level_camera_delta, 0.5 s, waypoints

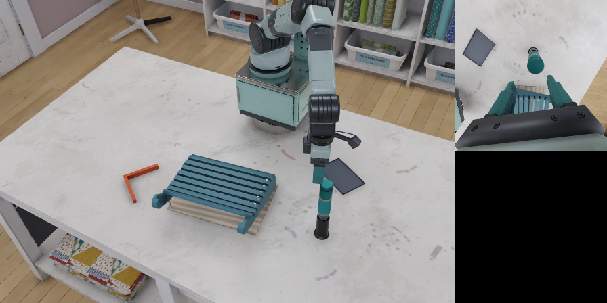R 183 997 939, 0 100 0, -16 0 -99, 62. Camera 1272, -5 69 72, 100 7 0

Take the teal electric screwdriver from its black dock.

R521501482499489500500
